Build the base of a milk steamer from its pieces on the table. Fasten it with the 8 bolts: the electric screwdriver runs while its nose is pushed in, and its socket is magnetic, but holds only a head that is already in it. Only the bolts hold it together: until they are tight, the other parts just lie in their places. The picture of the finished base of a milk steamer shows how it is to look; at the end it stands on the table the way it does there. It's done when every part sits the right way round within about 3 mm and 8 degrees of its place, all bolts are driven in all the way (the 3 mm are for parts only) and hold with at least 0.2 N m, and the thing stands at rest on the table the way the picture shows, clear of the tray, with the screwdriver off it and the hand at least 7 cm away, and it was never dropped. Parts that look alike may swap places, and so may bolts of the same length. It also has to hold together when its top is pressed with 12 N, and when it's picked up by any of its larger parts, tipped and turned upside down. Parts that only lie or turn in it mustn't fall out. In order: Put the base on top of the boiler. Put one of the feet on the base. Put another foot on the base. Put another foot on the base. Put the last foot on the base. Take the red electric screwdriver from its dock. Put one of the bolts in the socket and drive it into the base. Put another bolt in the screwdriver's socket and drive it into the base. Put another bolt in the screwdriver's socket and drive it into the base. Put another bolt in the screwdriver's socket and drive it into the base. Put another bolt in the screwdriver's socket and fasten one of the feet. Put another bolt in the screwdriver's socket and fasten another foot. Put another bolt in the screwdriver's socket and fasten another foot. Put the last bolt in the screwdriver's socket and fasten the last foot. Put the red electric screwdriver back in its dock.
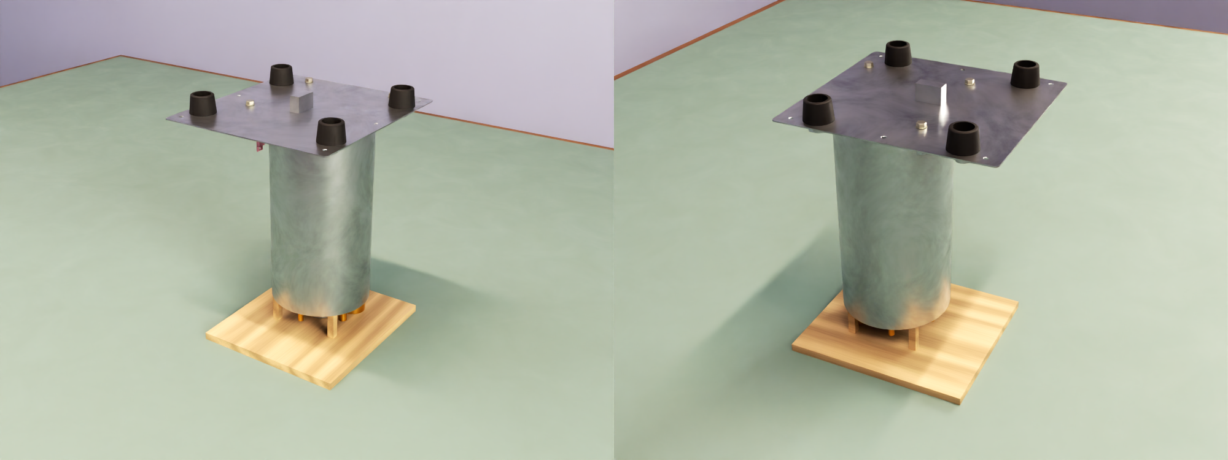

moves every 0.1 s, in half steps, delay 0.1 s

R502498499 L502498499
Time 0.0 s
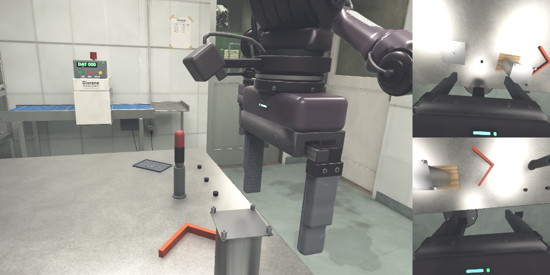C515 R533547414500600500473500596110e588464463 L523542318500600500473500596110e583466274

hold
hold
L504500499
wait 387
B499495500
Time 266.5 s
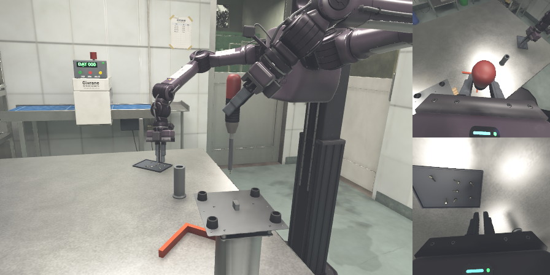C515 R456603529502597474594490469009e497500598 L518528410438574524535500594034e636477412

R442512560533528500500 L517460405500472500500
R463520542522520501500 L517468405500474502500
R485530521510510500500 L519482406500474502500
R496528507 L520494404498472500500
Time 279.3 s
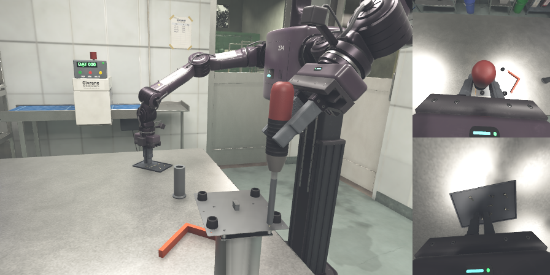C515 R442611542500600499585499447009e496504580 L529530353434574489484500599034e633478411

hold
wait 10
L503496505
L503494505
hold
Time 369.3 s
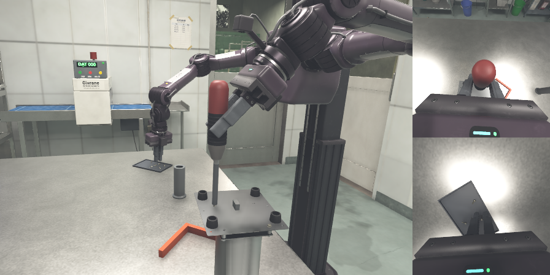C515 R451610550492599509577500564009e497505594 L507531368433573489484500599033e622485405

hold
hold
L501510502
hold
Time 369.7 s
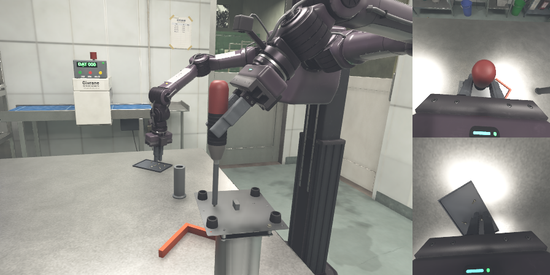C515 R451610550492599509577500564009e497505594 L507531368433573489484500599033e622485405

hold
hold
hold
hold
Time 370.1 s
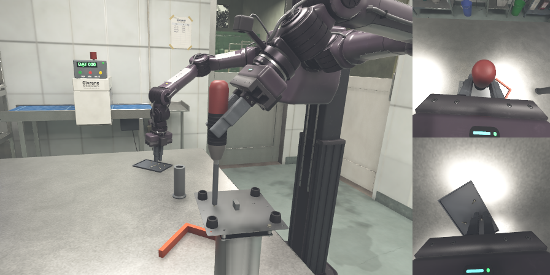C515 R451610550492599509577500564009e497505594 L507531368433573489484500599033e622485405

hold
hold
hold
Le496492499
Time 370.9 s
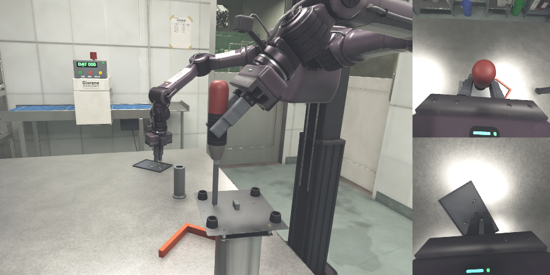C515 R452610550493599509577500564009e497504593 L507531368433573489484500599033e622483405

hold
hold
hold
hold
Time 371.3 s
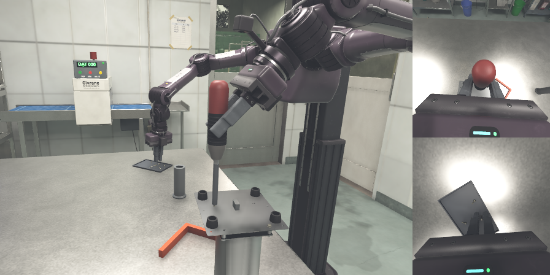C515 R452610550493599509577500564009e497504594 L507531368433573489484500599033e622483405

L501512502
hold
hold
hold
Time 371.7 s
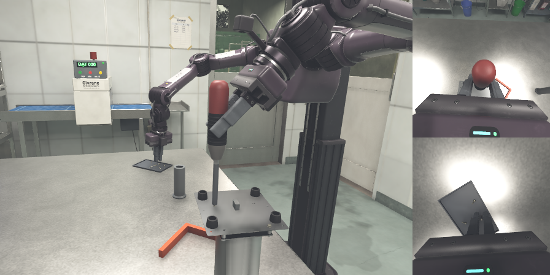C515 R452610550492599509577500564009e497504594 L507531368433573489484499599033e623483405

hold
hold
hold
hold
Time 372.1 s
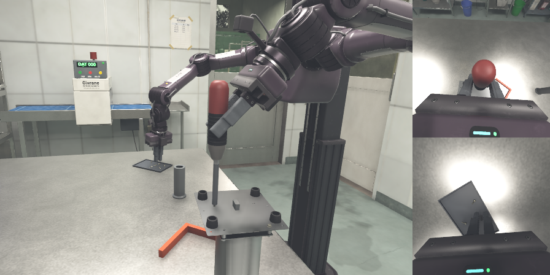C515 R451610550492599509577500564009e497504594 L507531368433573489484500599033e622483405

hold
hold
hold
hold
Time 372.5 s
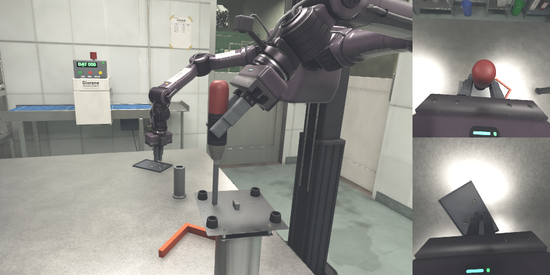C515 R452610550492599509577500564009e497504594 L507531368433573489484500599033e623483405

hold
hold
hold
hold
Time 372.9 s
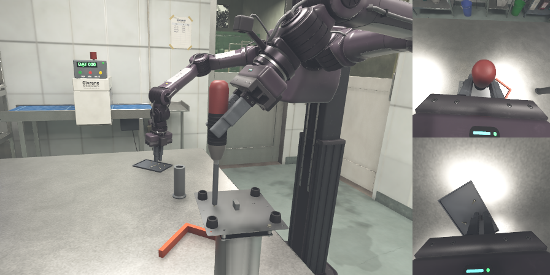C515 R451610550492599509577500564009e497504594 L507531368433573489484500599033e623483405

hold
hold
hold
hold
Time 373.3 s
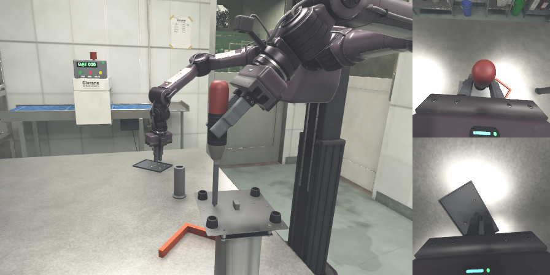C515 R452610550492599509577500564009e497504594 L507531368433573489484500599033e623483405

hold
hold
hold
hold
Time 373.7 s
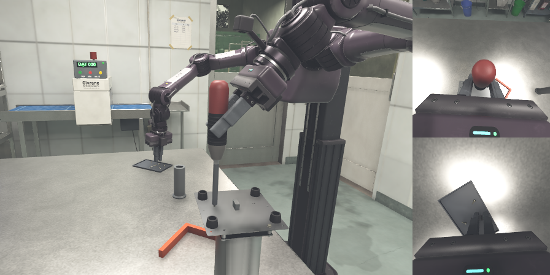C515 R451610550492599509577500564009e497504594 L507531368433573489484500599033e623483405

hold
hold
hold
hold
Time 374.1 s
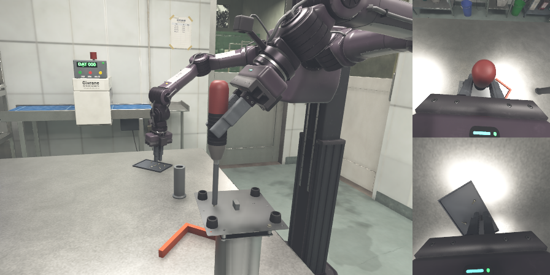C515 R451610550492599509577500564009e497504594 L507531368433573489484500599033e623483405

hold
hold
hold
hold
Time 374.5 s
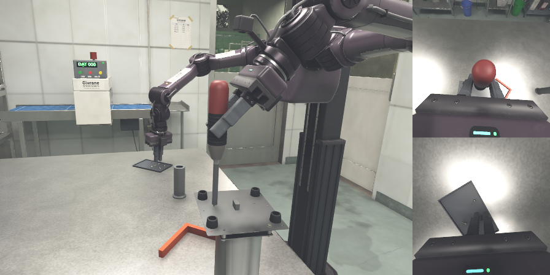C515 R451610550492599509577500564009e497504594 L507531368433573489484500599033e623483405

L501512502
hold
hold
hold
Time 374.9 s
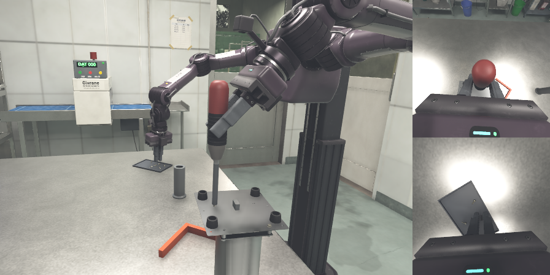C515 R451610550492599509577500564009e497504594 L507531368433573489484500599033e623483405

hold
hold
hold
hold
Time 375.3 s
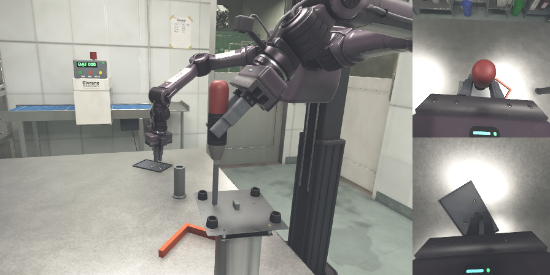C515 R451610550492599509577500564009e497504594 L507531368433573489484500599033e623483405

hold
hold
Le494500499
hold
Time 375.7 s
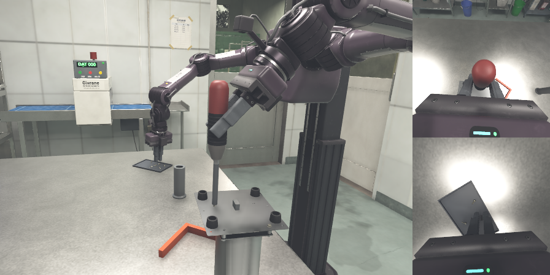C515 R451610550492599509577500564009e497504594 L507531368433573489484500599033e623483405

hold
L501508502
L501504502
L501500502
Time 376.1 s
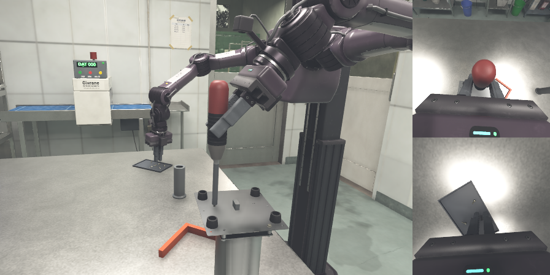C515 R451610550492599509577500564009e497504593 L507531368433573489484500599033e623482405

L501496502
L501494502
L501492502
L501490504
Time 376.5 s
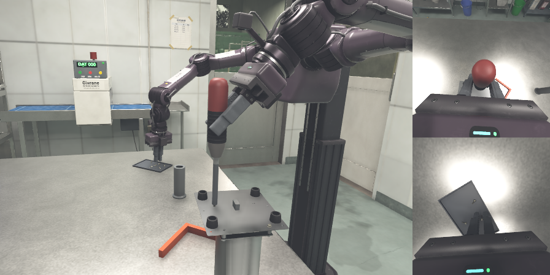C515 R451610549493599509577500564009e497504594 L507530368433574489484499599033e622482405

L503484505
L503482505
L503484505
L503486503
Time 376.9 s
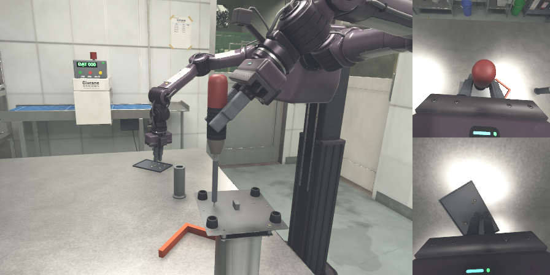C515 R451610549493599509577500564009e497504594 L506528367433574489484500599033e622483405

L503486503
L503486503
L505488503
L505488503
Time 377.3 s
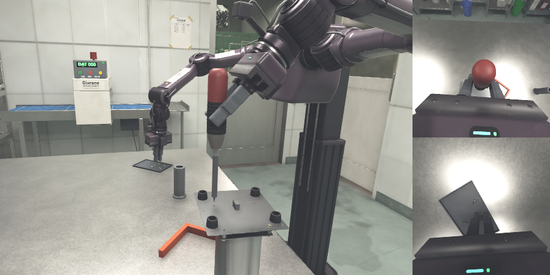C515 R451610549493599509577500564009e497504594 L506526367433574489484499599033e621483405

L503490505
hold
L503496503
hold
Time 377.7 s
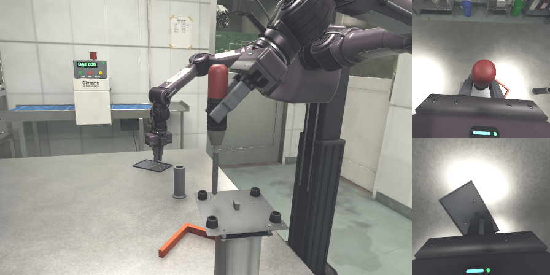C515 R451610549493599509577500564009e497504594 L506524368433574489484500599033e621483405

hold
hold
hold
hold
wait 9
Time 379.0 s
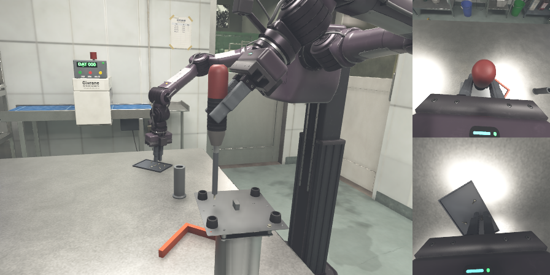C515 R451610549493599509577500564009e497504594 L506524367433574489484499599033e621483405

hold
hold
hold
hold
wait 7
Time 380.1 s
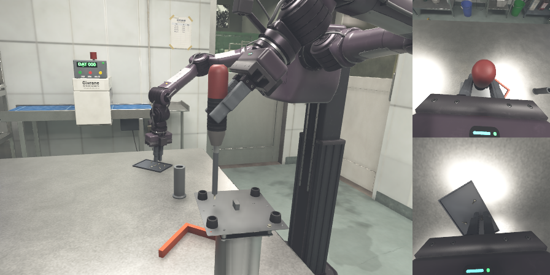C515 R451610549493599509577500564009e497504594 L506524367433574489484499599033e621483405

hold
hold
hold
hold
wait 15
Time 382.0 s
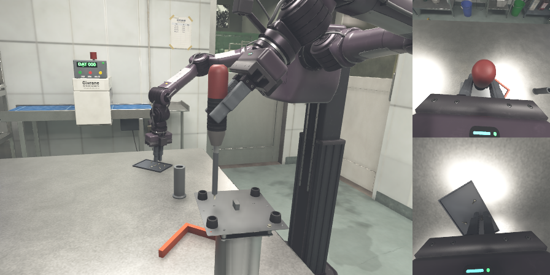C515 R451610549493599509577500564009e497504594 L506524367433574489484499599033e621483405

hold
hold
hold
hold
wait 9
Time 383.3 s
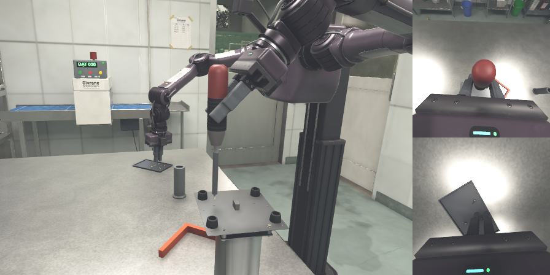C515 R451610549493599509577500564009e497504594 L506524367433574489484499599033e621483405

hold
hold
hold
hold
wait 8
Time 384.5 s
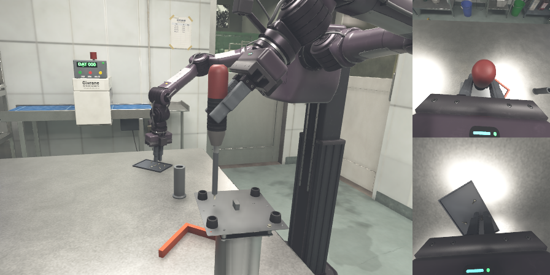C515 R451610549493599509577500564009e497504594 L506524367433574489484499599033e621483405

hold
hold
hold
hold
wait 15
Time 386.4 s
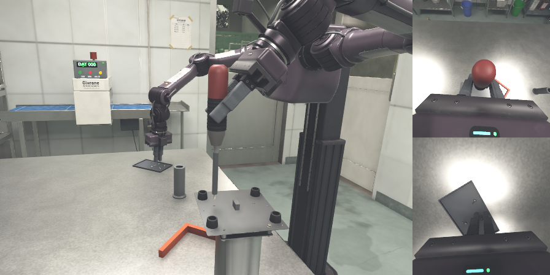C515 R451610549493599509577500564009e497504594 L506524367433574489484499599033e621483405

hold
hold
hold
hold
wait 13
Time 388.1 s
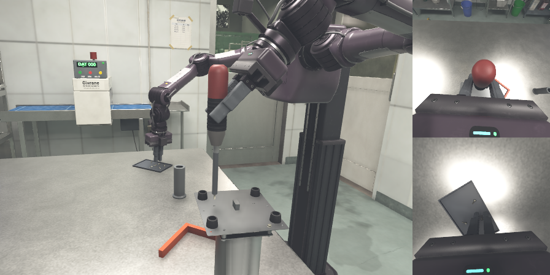C515 R451610549493599509577500564009e497504594 L506524367433574489484499599033e621483405

hold
hold
hold
hold
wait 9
